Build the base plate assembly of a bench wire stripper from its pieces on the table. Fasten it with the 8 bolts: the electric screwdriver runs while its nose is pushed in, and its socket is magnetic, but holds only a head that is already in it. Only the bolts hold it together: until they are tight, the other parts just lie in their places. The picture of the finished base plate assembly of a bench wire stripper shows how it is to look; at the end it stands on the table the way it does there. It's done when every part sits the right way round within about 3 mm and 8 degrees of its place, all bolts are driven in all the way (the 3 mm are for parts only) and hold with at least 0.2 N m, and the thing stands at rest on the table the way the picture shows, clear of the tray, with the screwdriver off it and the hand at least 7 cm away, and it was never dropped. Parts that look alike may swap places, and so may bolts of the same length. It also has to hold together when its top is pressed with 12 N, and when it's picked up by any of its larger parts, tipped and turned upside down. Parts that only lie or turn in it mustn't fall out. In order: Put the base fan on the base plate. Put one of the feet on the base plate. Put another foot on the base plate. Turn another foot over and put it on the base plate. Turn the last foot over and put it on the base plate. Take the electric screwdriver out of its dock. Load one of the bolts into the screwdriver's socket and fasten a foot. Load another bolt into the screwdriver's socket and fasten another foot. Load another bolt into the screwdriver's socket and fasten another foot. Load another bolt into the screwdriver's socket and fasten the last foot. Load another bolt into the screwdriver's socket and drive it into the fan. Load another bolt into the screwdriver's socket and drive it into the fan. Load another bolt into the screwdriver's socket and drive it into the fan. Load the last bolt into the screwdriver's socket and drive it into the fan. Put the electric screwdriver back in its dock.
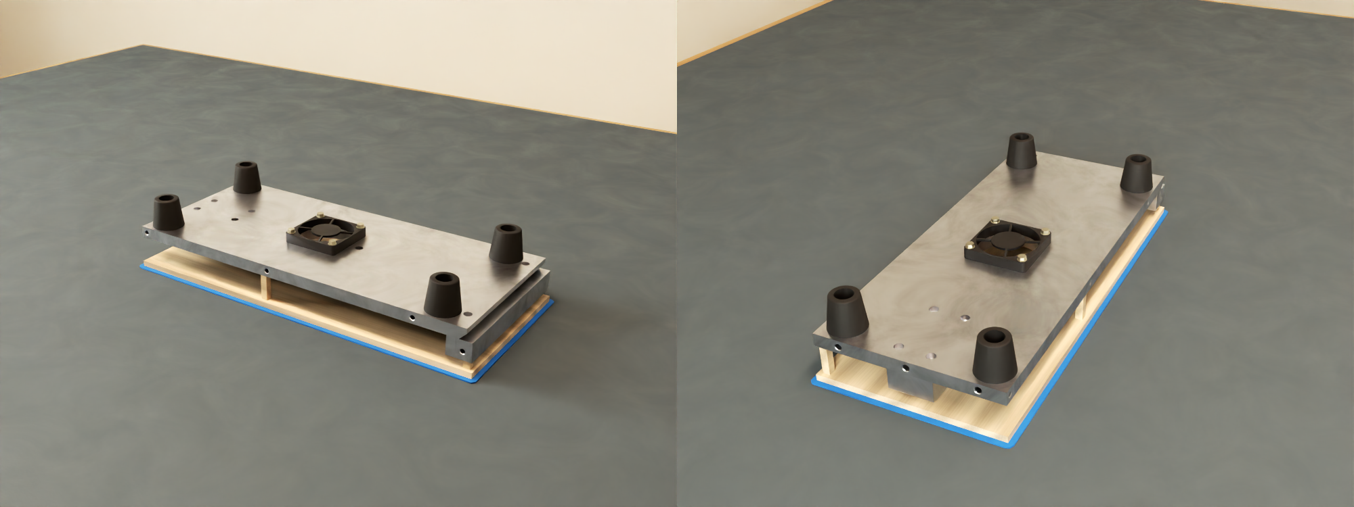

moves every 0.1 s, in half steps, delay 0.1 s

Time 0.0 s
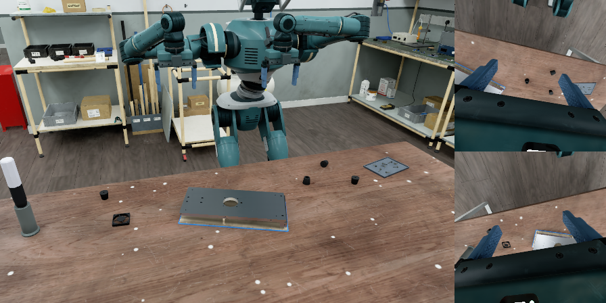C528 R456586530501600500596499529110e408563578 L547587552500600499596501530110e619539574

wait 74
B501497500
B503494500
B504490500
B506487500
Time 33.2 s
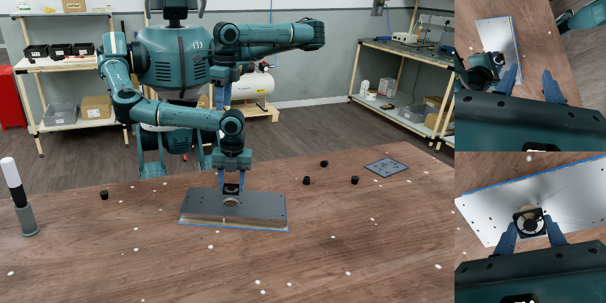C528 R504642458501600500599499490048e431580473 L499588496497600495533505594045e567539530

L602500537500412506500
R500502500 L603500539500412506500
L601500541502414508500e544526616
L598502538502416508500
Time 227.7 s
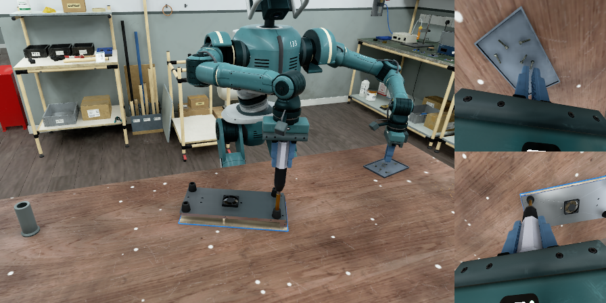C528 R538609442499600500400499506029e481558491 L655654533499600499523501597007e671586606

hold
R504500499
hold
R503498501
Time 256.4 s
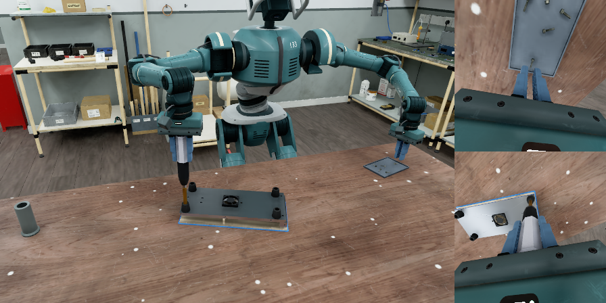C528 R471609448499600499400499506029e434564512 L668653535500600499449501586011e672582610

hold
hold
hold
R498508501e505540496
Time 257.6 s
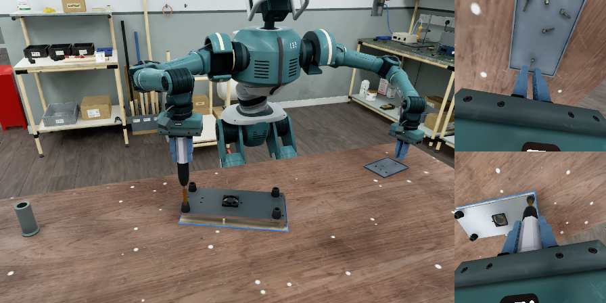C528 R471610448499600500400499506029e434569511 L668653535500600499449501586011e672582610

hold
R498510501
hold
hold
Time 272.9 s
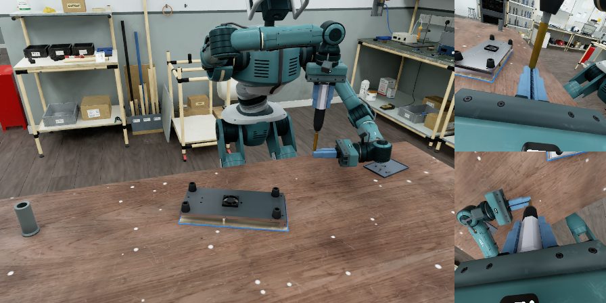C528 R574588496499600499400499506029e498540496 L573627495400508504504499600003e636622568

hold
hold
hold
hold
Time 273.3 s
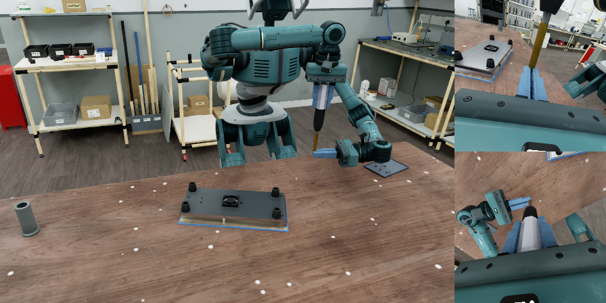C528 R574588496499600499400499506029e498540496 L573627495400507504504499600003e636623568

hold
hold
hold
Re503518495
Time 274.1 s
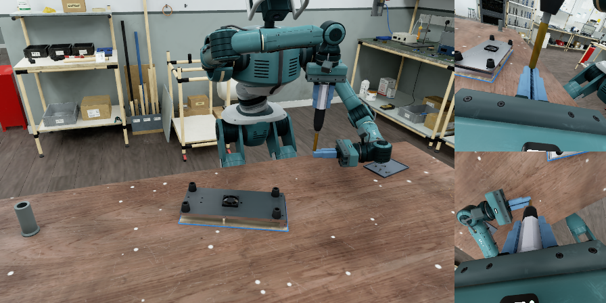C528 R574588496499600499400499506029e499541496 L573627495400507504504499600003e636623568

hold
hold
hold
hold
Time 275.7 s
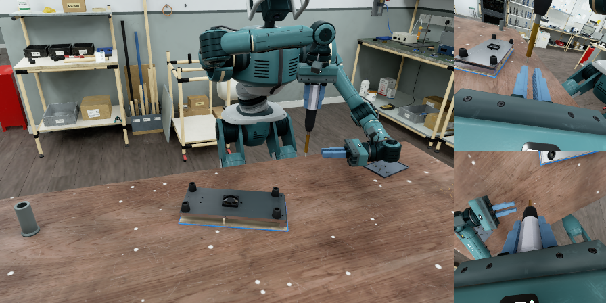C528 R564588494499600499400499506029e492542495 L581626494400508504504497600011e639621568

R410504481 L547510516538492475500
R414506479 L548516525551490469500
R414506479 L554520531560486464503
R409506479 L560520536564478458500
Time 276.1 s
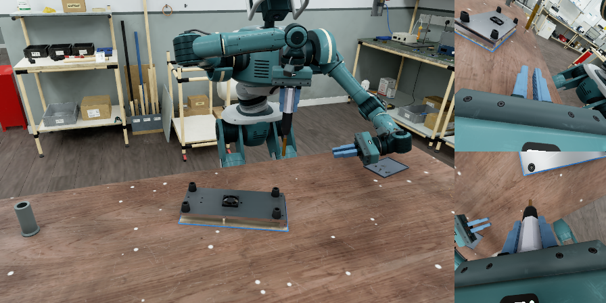C528 R545589490499600500400499506029e473544495 L592629498403526502493467594012e647616572

R411504478 L560516536564472456497
R411504478 L564516536564466456500
R411502478e424510533 L567518539566462456500
R411502478 L564518536560458458500
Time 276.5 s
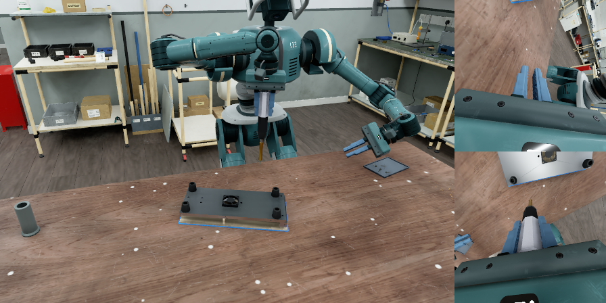C528 R526591485499600500400499506029e455548499 L605633506416554501460436565011e659606580

R407504477 L565520532556450457500
R405506480 L565520532551446456500
R407506484 L567516533549446457503
R407502484 L570514534543442457500
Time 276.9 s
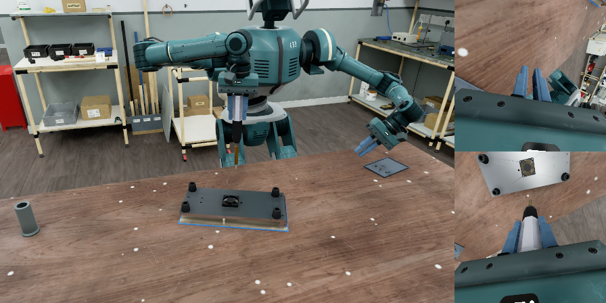C528 R509592481499600500400499506029e440552508 L617637512433575500427435523011e666596588

R406500482 L570512536537436457497
R407500484 L571514538532432456500
R409504485 L569516539529432459500
R414510481 L566514536523432461500
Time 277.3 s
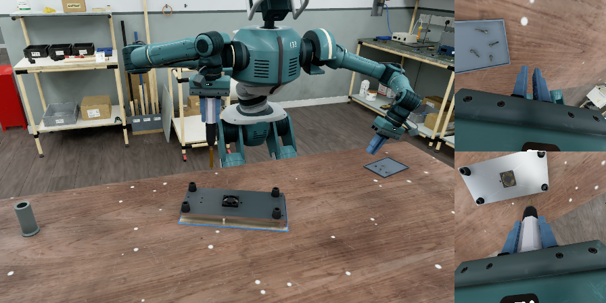C528 R489593478499600500400499506029e429556518 L633640520460592499413462470011e670588595

R422518481 L561510533515434462500
R450526487 L552508525510440465500
R480534496 L543512522508448472500
R498526501 L533530517506460479503
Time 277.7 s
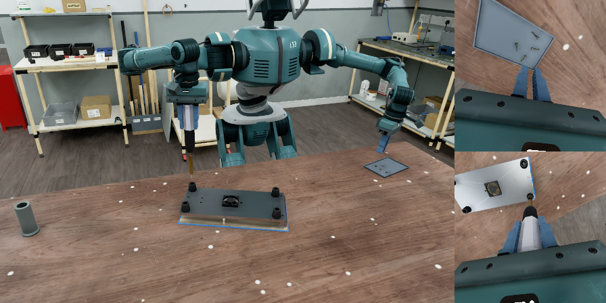C528 R473598474499600500400499506029e422560525 L647642528489599499434492425011e672583601

L525548513505472484500
L514554506503482489497
L507548502500490494500
L503530501499494496500
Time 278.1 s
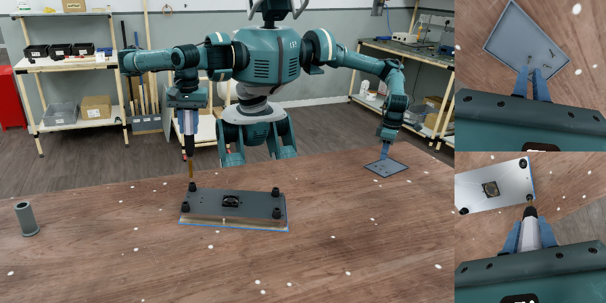C528 R473601474499600500400499506029e422561526 L651650530499600500448500415011e671584602

L500512500
L498502501500500500500
hold
L500500500500500500503
hold
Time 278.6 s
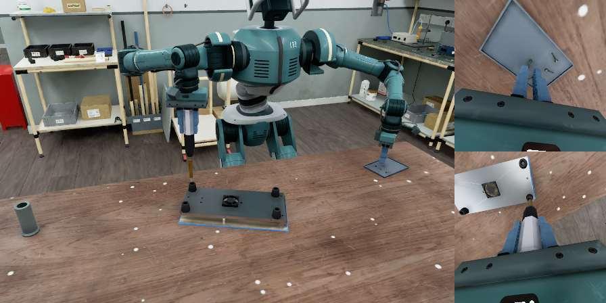C528 R473601474499600500400499506029e422561526 L652654531501600500450501413011e671586602

L500500500500500500497
hold
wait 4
L500500500500500500503
hold
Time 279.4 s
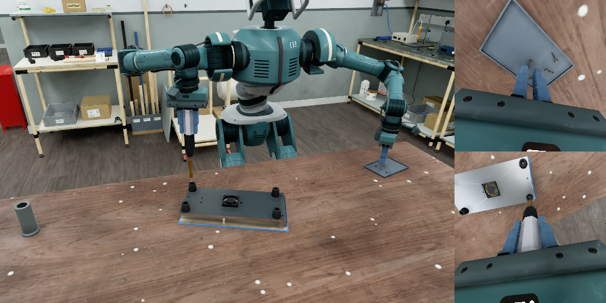C528 R473601474499600500400499506029e422561526 L652654531501600500450501413011e671586602

L500500500500500500497
hold
hold
hold
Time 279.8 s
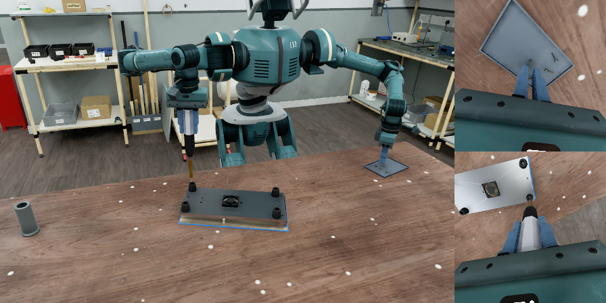C528 R473601474499600500400499506029e422561526 L652654531501600500450501413009e671586602

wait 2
R502502499
R504508499
R504512499
R504514499
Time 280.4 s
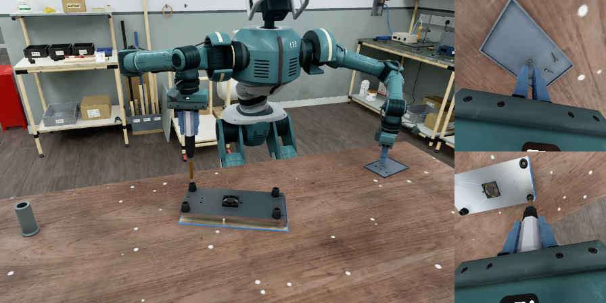C528 R473601474499600500400499506029e422561526 L651654531501600500450501413009e671586602

R502514499
R501512502
R501510502
R500508500
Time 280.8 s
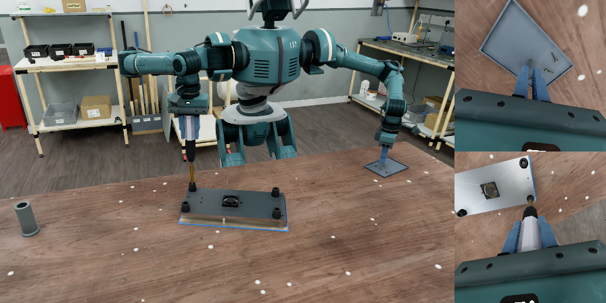C528 R474605474499600500400499506029e422562526 L651654531501600500450501413009e671586602

R500508500
R500508500
R500508500
R500510500
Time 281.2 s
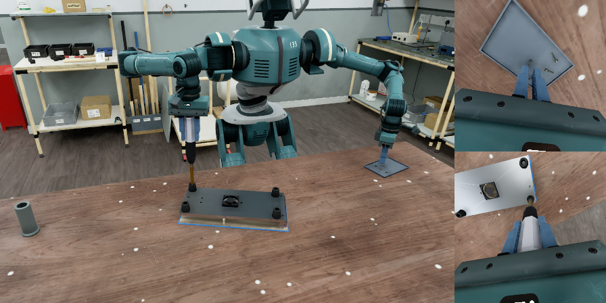C528 R474607474499600499400499506029e422562526 L652654531501600500450501413009e671586602

R498506501
R498506501
hold
hold
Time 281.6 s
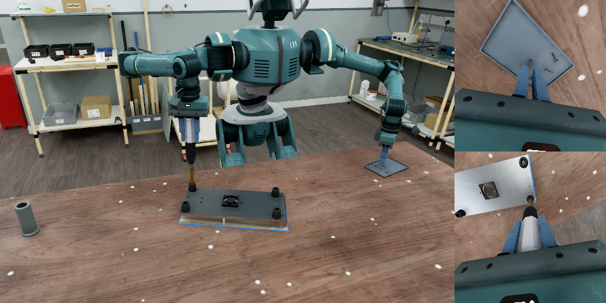C528 R474607474499600500400499506029e422562526 L652654531501600500450501413009e671586602

R500500500
R500502500
R500506500
R500506500
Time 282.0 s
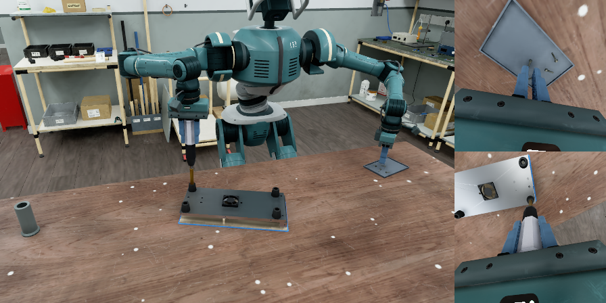C528 R474608474499600500400499506029e421563526 L651654531501600500450501413009e671586602

R500506500
L500500500
hold
hold
Re503538495
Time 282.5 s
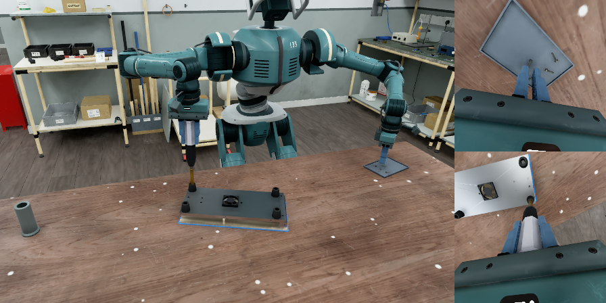C528 R474609474499600500400499506029e421563526 L652654531501600500450501413009e671586602

R500506500 Le500498500
R500508500e500518500
Le499490498
R500508500e500510500
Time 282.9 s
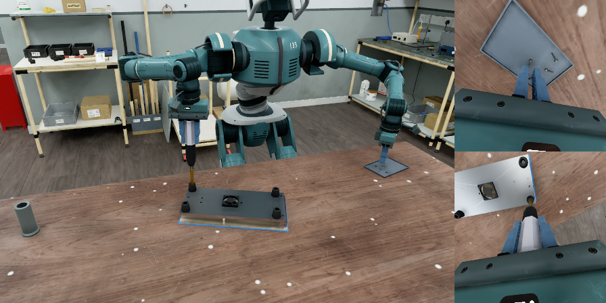C528 R474609474499600500400499506029e422566526 L652654531501600500450501413009e671586602

R500506500 Le500492500
Re500510500
R500506500 Le500492500
Re500508500
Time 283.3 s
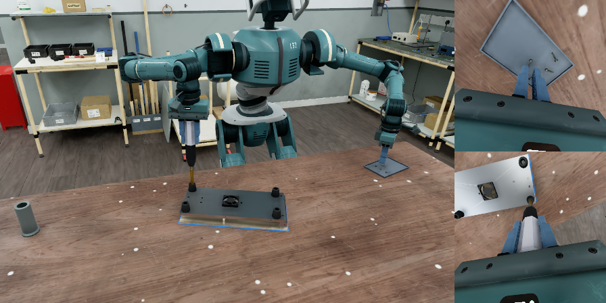C528 R474609474499600500400499506029e422566526 L652654531501600500450501413009e671586602

hold
hold
R500506500
hold
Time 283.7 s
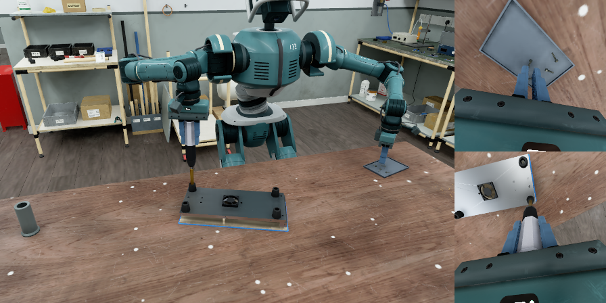C528 R474609474499600500400499506029e422567526 L652654531501600500450501413009e671587602

hold
hold
hold
hold
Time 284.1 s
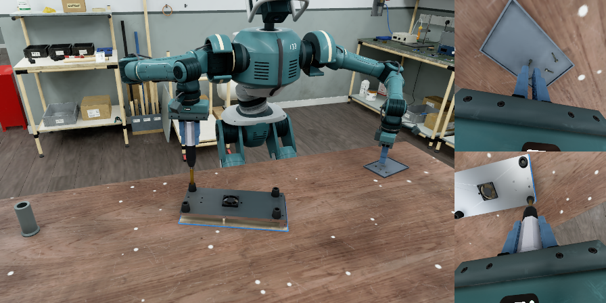C528 R474609474499600500400499506029e422567526 L652654531501600500450501413009e671587602

R500508500
hold
hold
hold
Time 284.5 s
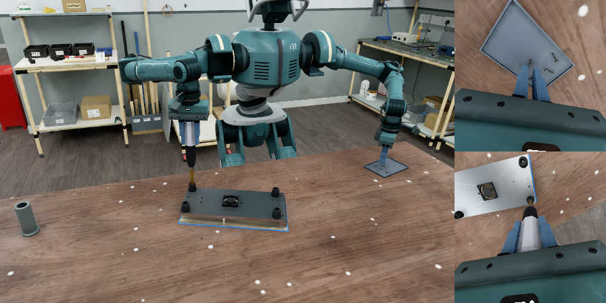C528 R474610474499600500400499506029e422567526 L652654531501600500450501413009e671587602

hold
R500508500
hold
hold
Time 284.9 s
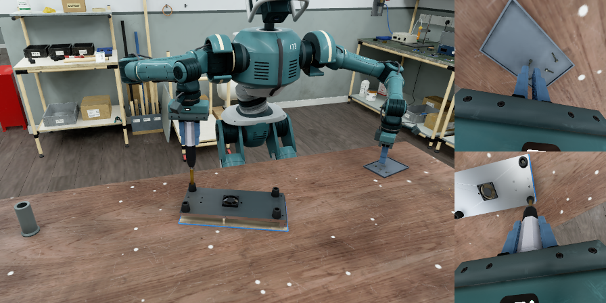C528 R474610474499600500400499506029e422567526 L652654531501600500450501413009e671587602

hold
hold
R500508500
hold
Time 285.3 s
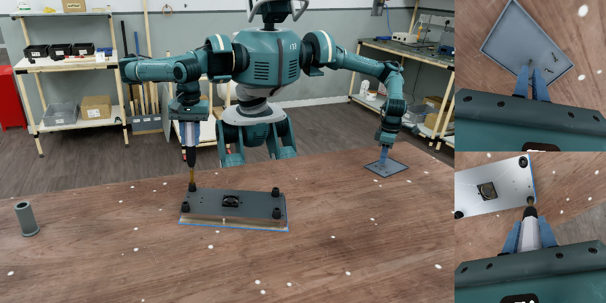C528 R474610474499600500400499506029e422567526 L652654531501600500450501413009e671587602

hold
hold
hold
R500508500
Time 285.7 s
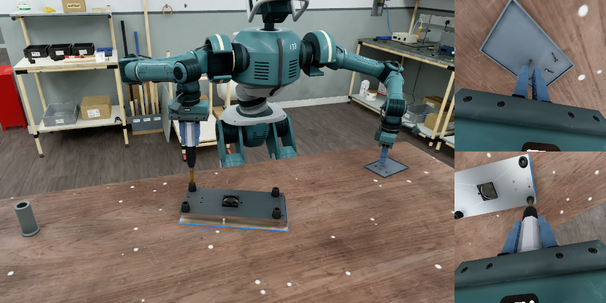C528 R474610474499600500400499506029e422567526 L652654531501600500450501413009e671587602

hold
L500502500
L500508500500496500500
L500514500500492500500
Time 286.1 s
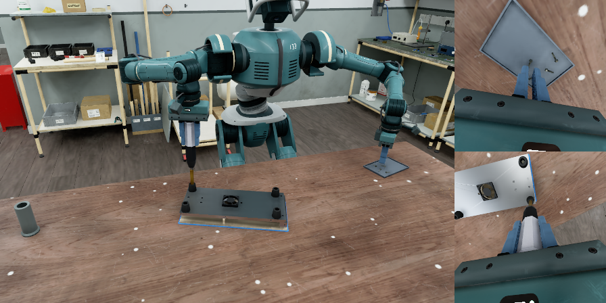C528 R474610474499600500400499506029e422567526 L652654531501600500450501413009e671587602

R499508498 L500516500500490500500
L500514500500492500500
L500512500
L498510501
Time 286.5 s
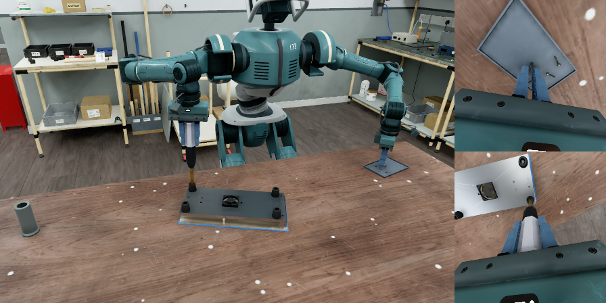C528 R474610474499600500400499506029e422568526 L652657531501600500456501410009e671588602

R500508500 L498508501
L500506500
L502506499
hold
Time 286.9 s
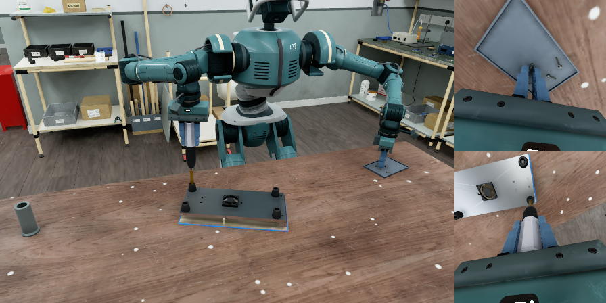C528 R474610474499600500400499506029e422568526 L652659531501600500456500410009e671588601

hold
R500508500 L500504500500500500497
L500502500
hold
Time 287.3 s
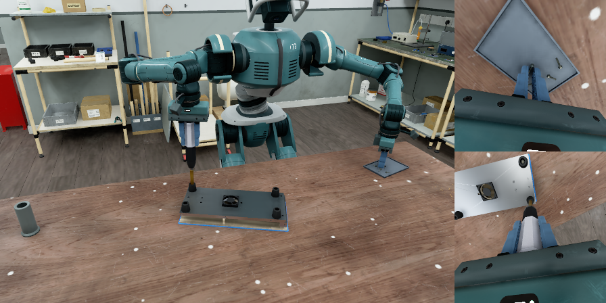C528 R474611474499600500400499506029e422568526 L652659531501600500456500410009e671588601

L499502498500500500497
hold
R500508500
hold
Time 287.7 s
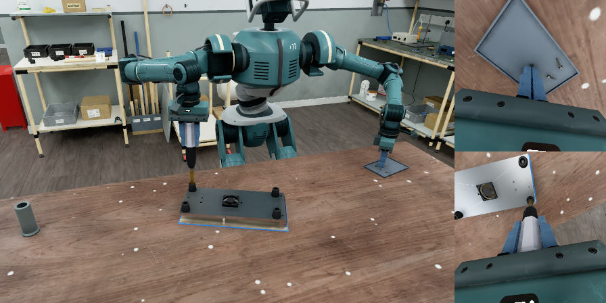C528 R474611474499600500400499506029e422568526 L652659531501600500456501410001e671588601

hold
hold
R500508500
hold
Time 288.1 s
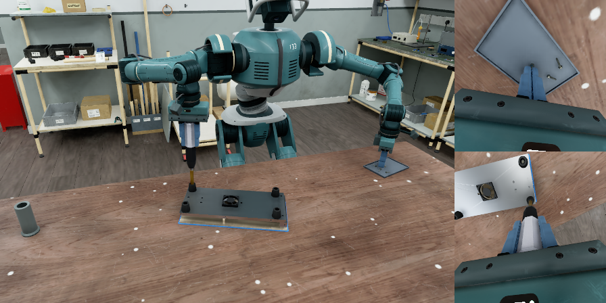C528 R474611474499600500400499506029e422568526 L652659531501600500456501410000e671588601

Le492524507
L500500500500500500514
R500508500 L500500500500498500510
hold
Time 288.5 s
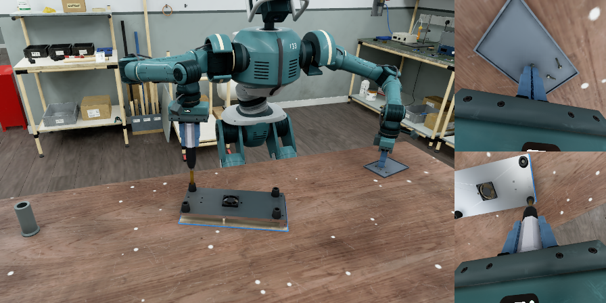C528 R474611474499600500400499506029e422567526 L652659531501600500456500410004e670591602

L500500500500500500500
hold
L500490500
L499478498
L499472498
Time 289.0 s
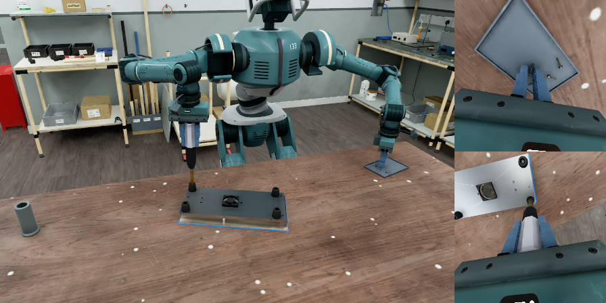C528 R474611474499600500400499506029e422567526 L652659531501600500456500410012e670591602

L499476498
hold
L502496499
hold
